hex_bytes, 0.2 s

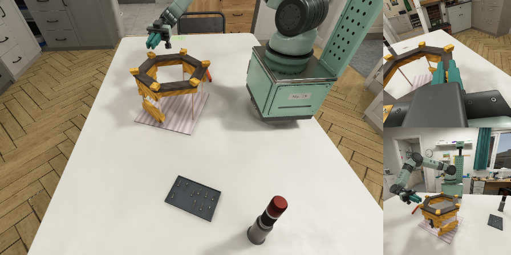R -170 346 815, -28 15 -95, -96 0 28, 10. Camera 584, -1 72 70, 100 1 0

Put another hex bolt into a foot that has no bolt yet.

94E7C2820887735850E4A
